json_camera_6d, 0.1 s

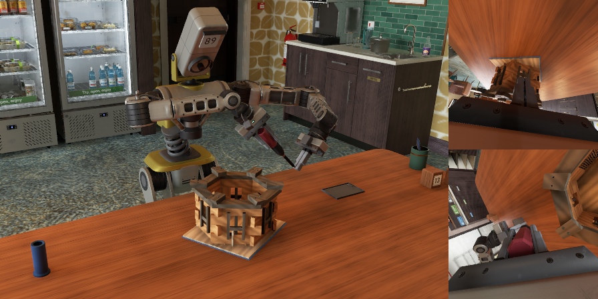R 158 -27 1631, 67 64 37, -70 72 2, 30. L 268 63 1755, -54 84 -10, 58 28 -76, 2. Base. Camera 827, 1 -94 -34
{"right": {"position": [0.158, -0.027, 1.631], "rotation": [0.253, 0.273, -0.928, -0.695, 0.718, 0.021], "gripper": 0.030}, "left": {"position": [0.268, 0.063, 1.755], "rotation": [0.610, 0.467, 0.641, 0.584, 0.282, -0.761], "gripper": 0.002}, "base": [0.000, 0.000, 0.000]}

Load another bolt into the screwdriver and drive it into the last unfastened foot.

{"right": {"position": [0.158, -0.028, 1.631], "rotation": [0.253, 0.274, -0.928, -0.693, 0.720, 0.023], "gripper": 0.000}, "left": {"position": [0.266, 0.061, 1.753], "rotation": [0.610, 0.467, 0.640, 0.584, 0.282, -0.761], "gripper": 0.000}, "base": [0.000, 0.000, 0.000]}
